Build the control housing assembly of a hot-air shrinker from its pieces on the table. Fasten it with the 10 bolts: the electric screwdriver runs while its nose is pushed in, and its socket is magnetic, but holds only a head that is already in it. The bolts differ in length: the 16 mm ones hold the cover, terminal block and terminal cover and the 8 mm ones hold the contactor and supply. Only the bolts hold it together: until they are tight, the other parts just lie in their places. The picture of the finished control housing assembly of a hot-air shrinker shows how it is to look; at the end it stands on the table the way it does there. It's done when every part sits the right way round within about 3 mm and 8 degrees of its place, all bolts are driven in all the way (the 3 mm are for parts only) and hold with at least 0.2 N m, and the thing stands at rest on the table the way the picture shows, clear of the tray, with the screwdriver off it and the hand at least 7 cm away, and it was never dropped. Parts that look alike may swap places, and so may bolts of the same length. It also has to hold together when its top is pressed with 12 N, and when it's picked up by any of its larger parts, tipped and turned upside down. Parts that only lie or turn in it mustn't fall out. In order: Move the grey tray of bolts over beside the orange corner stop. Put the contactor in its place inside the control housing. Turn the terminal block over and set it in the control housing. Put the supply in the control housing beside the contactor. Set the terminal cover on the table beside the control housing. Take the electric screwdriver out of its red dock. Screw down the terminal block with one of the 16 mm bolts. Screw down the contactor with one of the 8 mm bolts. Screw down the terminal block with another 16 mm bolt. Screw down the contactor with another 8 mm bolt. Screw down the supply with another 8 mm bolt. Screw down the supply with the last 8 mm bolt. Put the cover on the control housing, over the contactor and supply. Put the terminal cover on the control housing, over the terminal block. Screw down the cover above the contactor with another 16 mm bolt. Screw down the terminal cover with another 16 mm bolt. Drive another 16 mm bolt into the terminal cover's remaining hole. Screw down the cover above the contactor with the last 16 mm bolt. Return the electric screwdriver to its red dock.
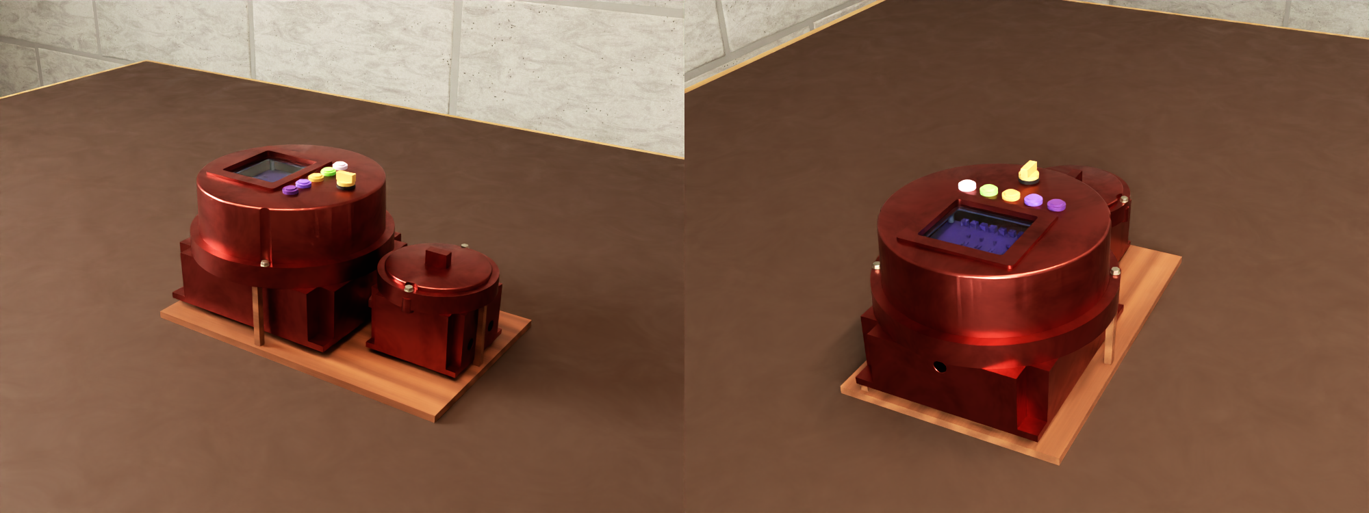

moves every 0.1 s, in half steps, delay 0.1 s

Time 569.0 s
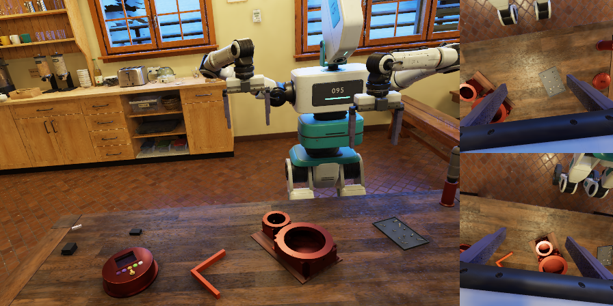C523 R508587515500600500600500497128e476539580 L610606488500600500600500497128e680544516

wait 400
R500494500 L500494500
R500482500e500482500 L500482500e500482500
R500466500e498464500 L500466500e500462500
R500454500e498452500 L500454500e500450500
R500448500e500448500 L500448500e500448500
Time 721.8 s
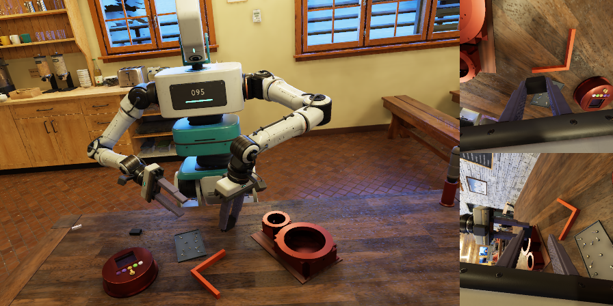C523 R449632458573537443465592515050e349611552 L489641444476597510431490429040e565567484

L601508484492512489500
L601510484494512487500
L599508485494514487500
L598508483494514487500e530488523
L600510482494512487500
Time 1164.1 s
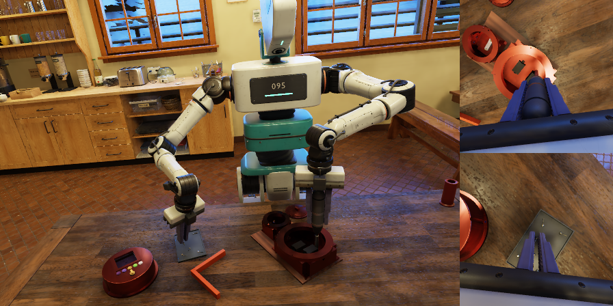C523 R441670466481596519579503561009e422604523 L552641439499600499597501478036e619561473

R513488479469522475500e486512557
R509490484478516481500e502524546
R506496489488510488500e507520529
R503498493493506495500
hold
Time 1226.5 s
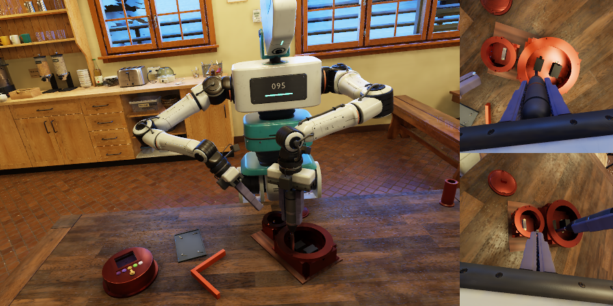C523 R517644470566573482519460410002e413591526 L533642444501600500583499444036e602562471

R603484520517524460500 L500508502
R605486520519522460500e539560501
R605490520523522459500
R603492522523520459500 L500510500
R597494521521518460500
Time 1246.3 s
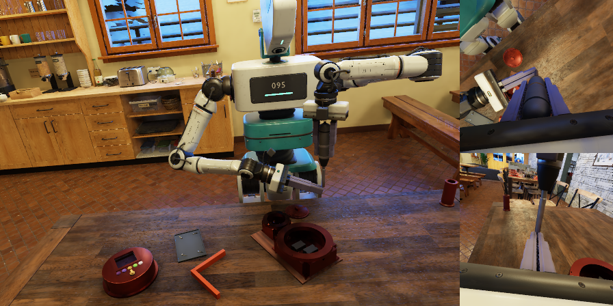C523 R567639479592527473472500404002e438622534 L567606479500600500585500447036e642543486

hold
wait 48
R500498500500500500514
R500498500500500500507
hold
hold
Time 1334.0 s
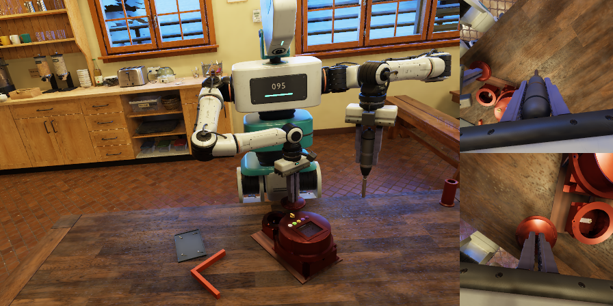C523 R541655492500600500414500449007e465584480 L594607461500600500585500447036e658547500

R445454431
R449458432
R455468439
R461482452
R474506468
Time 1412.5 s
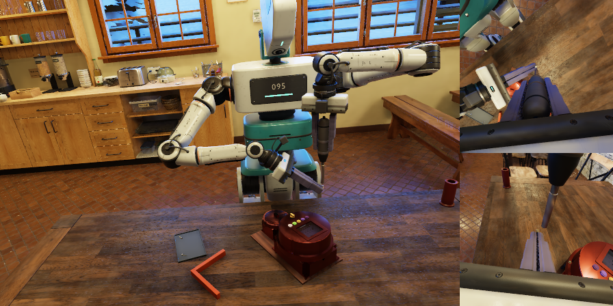C523 R566640480580555476471500404002e437602502 L566600477500600500588500452036e640538486

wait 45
L503500504
L503506508
L506510509
L506510509500502500500
L503508508
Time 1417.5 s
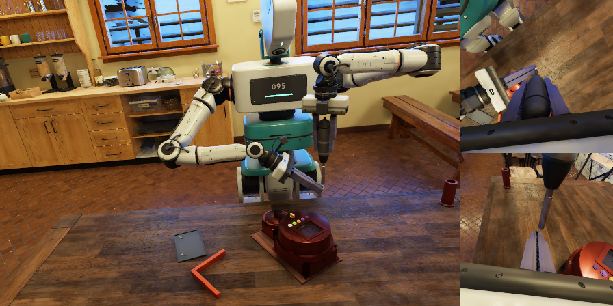C523 R566640480580555476471500404002e437602502 L567602479500600500587500451036e641539487

R498498500 L501506506
L501504504500502500500
L500504502
L500502500500502500500
L500502500
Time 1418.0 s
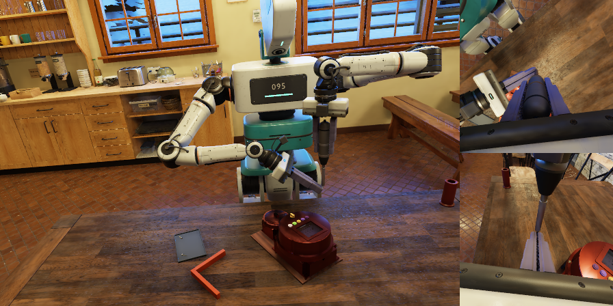C523 R565639480580555476471500404002e437602502 L567604480500600500586500450036e642540487

L500502500500492500500
R502498502 L500502500500480500500
L500502500500492500500
L500500500500516500500
L500500500500528500500
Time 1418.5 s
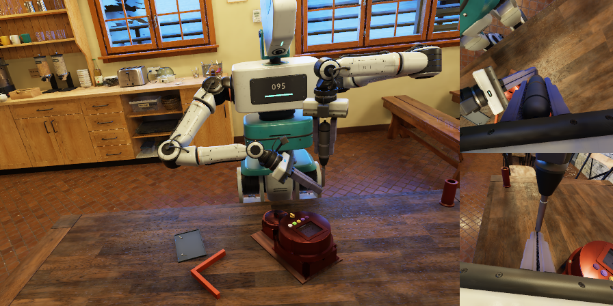C523 R566640480580555476471500404002e437602502 L567604480500600500587500451036e642541487

L500502500500528500500
L500500500500508500500
L500500500500484500500
L500500500500476500500e498488502
L500500500500478500500
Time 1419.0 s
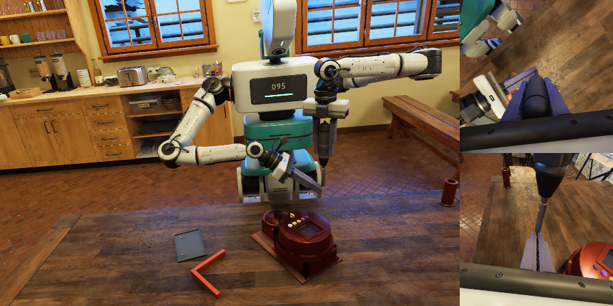C523 R566640480580555476471500404002e437602502 L567604479500600500587500450036e642541487

L500500500498492500500
L500500500498508500500
L500498500500510500500
hold
L500500500500502500500
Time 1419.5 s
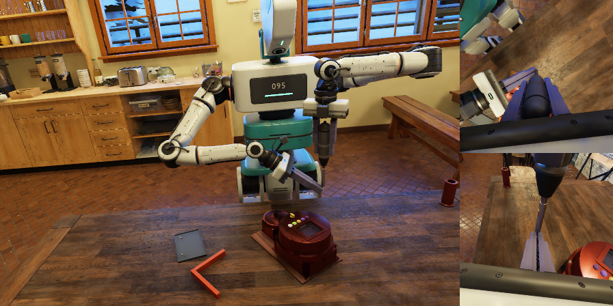C523 R566640480580555476471500404002e437602503 L567604480500600500587500450036e642540487

hold
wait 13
R500498500500500498500
hold
hold
hold
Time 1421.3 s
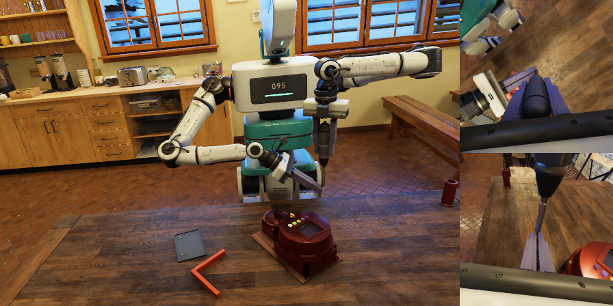C523 R566640480580555476471500404002e437602503 L567604480500600500586500450036e642540487

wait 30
R500500500500500500514
R500500500500500500507
hold
R498500500
hold
hold
R498500500
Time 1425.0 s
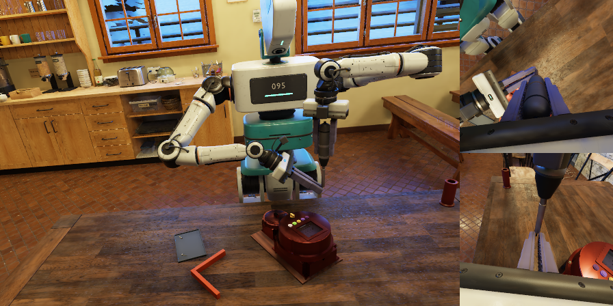C523 R566639480580555476471500404007e437602503 L567605480500600500586500450036e642541487

R491500504
R483500505
R471500509
R465502510
R473500509
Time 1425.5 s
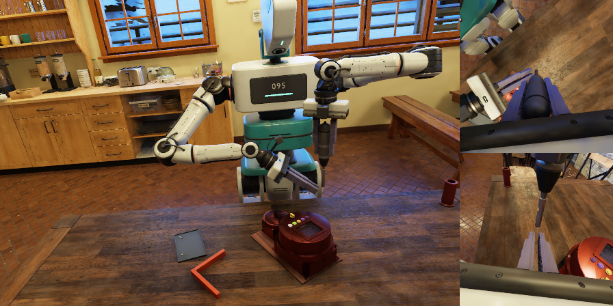C523 R560639482580555476471500404007e431600506 L567605480500600500586500450036e642541487

R483500505
hold
hold
hold
hold
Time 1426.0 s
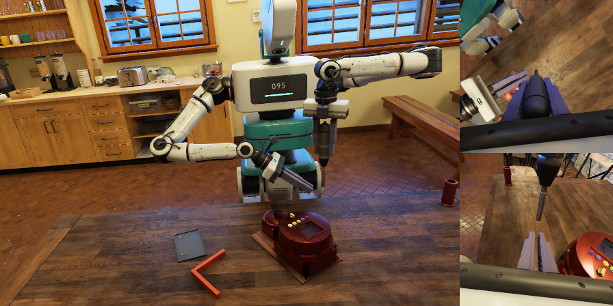C523 R558640482580555476471500404007e429599508 L567605480500600500586500450036e642541487

hold
hold
hold
hold
hold
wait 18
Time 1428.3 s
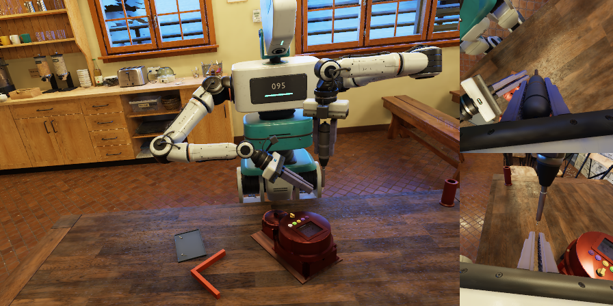C523 R558640482580555476471500404007e429599508 L567605480500600500586500450036e642541487

hold
hold
hold
hold
hold
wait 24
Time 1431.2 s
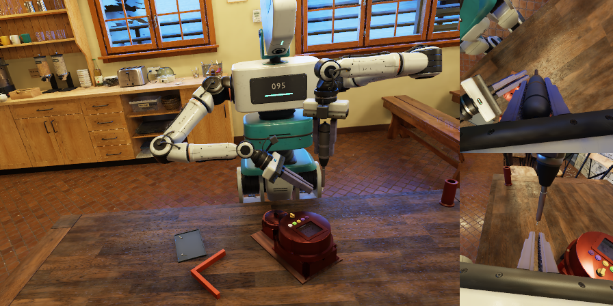C523 R558640482580555476471500404007e429599508 L567605480500600500586500450036e642541487

hold
hold
hold
hold
hold
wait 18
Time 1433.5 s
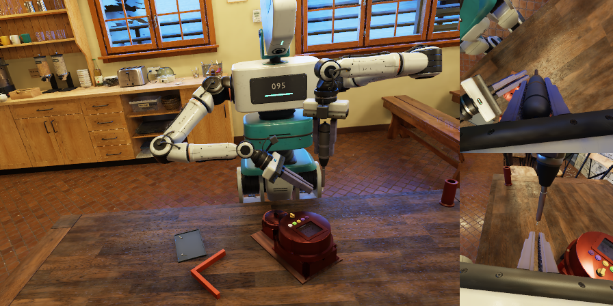C523 R558640482580555476471500404007e429599508 L567605480500600500586500450036e642541487

hold
hold
hold
hold
hold
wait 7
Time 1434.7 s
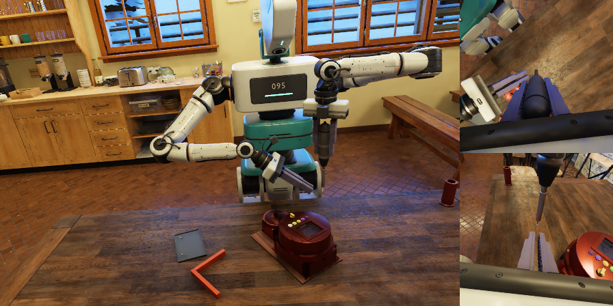C523 R558640482580555476471500404007e429599508 L567605480500600500586500450036e642541487

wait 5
R492502499500500502500 L498496500
R480506500505502505500 L496492501
R457512497510502510500 L486492499
R432520496515502518500e465444496 L471498497
R412524495520504523500 L448508495
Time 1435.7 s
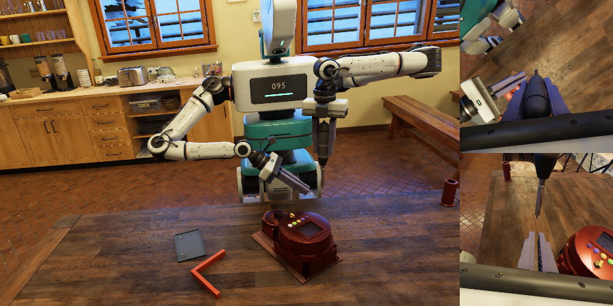C523 R548642482575563479469504405007e424592508 L564604479500600500586500450036e639540485

R402524497523506526500 L427520491
R398524498523506528500e464438515 L415526489
R398524498521506529500 L415530491
R396526496521508529500 L425534491498500500500
R393526494521508529500 L438536493
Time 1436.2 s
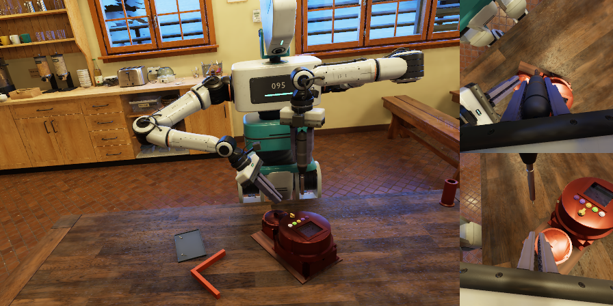C523 R523648481557581488462514409007e414577513 L544611477501600500586500450036e617542475

R391524495520508531500e482466515 L456534494
R392524497520508531500 L477530496
R393524494520510531500 L492522499
R391524493518510531500 L498512500
R391524495516510532500 L500502500
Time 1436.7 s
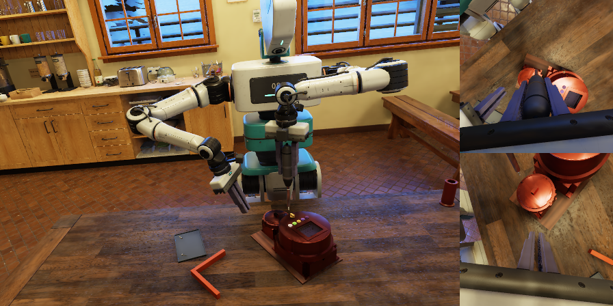C523 R494655479532595501449518416007e410571517 L536619476500600500586500450036e611546473

R389524495516510534500
R391522495516510534500
R396520496514510532500e503492491
R396520496512510532500 Le500494502
R393520494510510535500
